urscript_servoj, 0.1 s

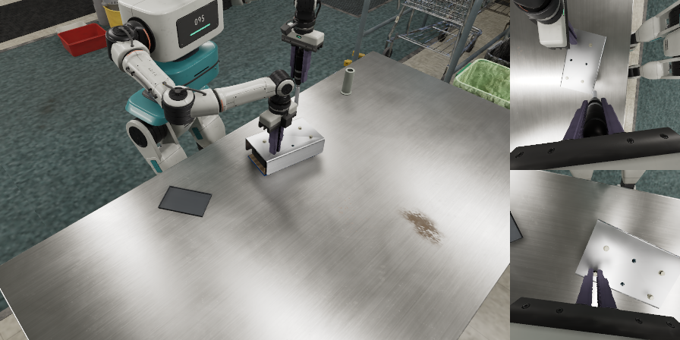R joints 80 20 -84 80 -98 92 70, 503 -75 849, -3 0 -100, 17 99 0, 9. L joints 99 32 -81 96 99 -102 -28, 461 131 1008, 0 0 -100, -100 5 0, 30. Torso joints 331. Base. Camera 1008 -952 1745, -39 59 -70, 83 56 1
servoj([1.3974, 0.3410, -1.4655, 1.3987, -1.7094, 1.6033, 1.2181]) # right
rq_move(237) # right
servoj([1.7219, 0.5578, -1.4192, 1.6703, 1.7230, -1.7841, -0.4826]) # left
rq_move(194) # left
set_torso([0.331])
set_base([0.000, 0.000, 0.0000])

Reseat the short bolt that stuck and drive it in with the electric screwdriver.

servoj([1.3974, 0.3419, -1.4653, 1.3999, -1.7094, 1.6032, 1.2200]) # right
rq_move(255) # right
servoj([1.7232, 0.5570, -1.4183, 1.6688, 1.7249, -1.7861, -0.4827]) # left
rq_move(227) # left
set_base([0.000, 0.000, -0.0004])
